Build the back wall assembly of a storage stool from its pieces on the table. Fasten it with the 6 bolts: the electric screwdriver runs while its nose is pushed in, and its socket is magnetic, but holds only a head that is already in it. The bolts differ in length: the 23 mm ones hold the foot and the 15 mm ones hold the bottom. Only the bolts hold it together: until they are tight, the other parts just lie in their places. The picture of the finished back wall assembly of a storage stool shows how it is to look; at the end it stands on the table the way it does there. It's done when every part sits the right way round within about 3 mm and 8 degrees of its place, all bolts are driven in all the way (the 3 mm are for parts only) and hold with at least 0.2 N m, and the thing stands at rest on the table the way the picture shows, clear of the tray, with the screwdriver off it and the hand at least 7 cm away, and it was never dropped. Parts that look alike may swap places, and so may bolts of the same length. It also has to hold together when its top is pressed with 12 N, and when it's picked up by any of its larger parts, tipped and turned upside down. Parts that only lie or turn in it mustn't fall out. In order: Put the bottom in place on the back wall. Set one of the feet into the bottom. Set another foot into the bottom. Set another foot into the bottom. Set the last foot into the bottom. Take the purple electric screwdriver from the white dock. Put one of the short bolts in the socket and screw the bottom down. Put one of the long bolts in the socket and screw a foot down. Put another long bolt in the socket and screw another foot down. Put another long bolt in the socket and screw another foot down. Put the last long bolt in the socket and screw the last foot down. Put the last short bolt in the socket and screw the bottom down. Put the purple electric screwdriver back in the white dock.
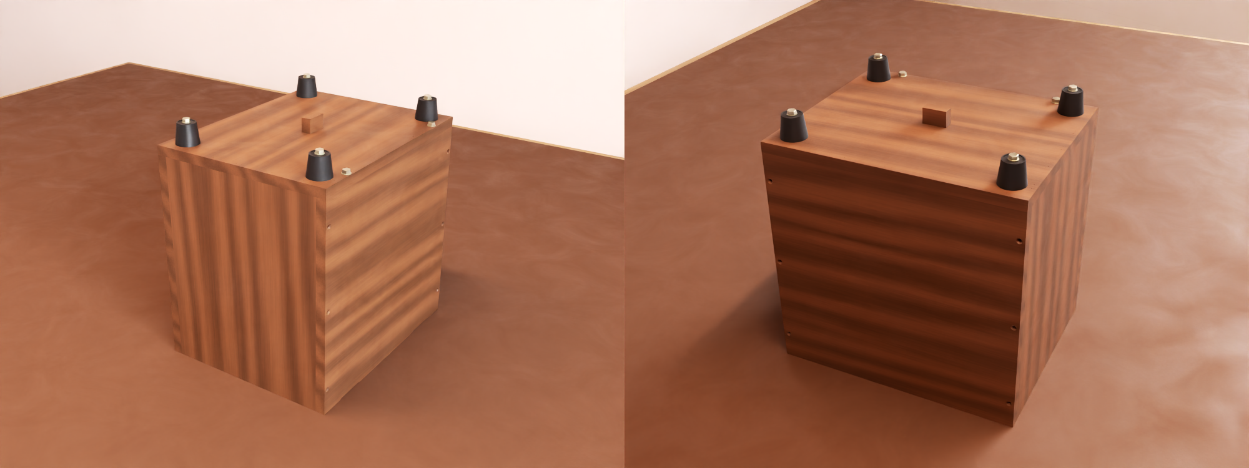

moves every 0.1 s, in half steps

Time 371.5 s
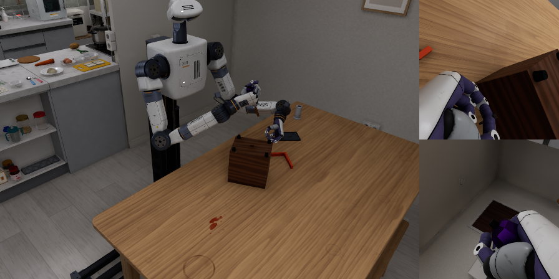C532 R557651614548453575575478438000t535565602i520537568m506536568r491531565l479530563e447722599 L578730621415525454448447568000t518459605i519447607m507455563r490457556l478459551e539722705

L467464493456516512500
Rr498512487 L473466496457512513500e491504505
L478470496457510513500e491504505
L481474499461508511500e496502509
Rm499510490 L487476500464504510500e495502507
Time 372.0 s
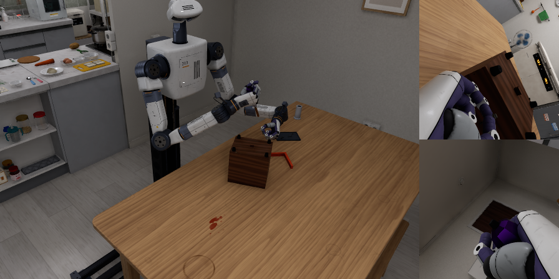C532 R558651614548453575575478438000t535565602i520537568m506536568r491531565l479530563e447722599 L572722620409500458460471587000t518459605i519447607m507455563r490457556l478459551e537723707

L492480502471502509500
L495486503477502508500e497502504
L495490503485502506500e502500508
Rm500510490l500509482 L497494504491500505500
Rr499512487 Le502498508
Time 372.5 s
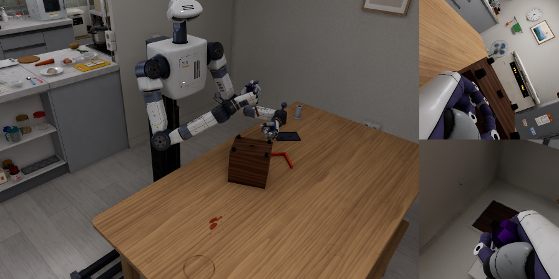C532 R558651614548453575575478438000t535565602i520537568m505536568r491531565l479530563e447722599 L570718621409490460462482591000t518459605i519447607m507455563r490457556l478459551e537723708

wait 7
Rt498505497
hold
hold
hold
Rl499509482
hold
hold
hold
hold
hold
hold
Rm500510489
hold
hold
hold
hold
hold
Rt499504497
hold
R501502502499498498500l500509482
R502508504499496498500 L500500500501502502500i501503499
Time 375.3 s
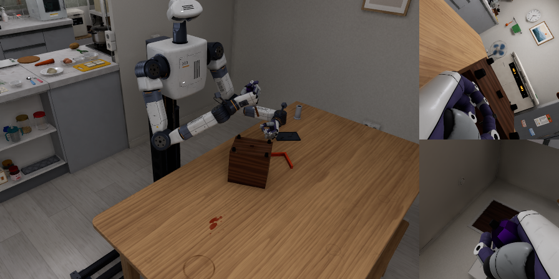C532 R557651614547453575575477438000t535566601i520537568m505536568r491531565l479530563e447722601 L570718621409489460462482591000t518459605i519447607m507455563r490457556l478459551e537723709

R505518509497492499500 L500500500501506502500
R506530511496488497500 L500500500502508504500t500497498
R508542516495484494500 L500500500504508503500i500504498
R510552519494480492500 L500498500504508503500t500496498
R511554521494478492500t499504498e518502527 L500498500504508503500
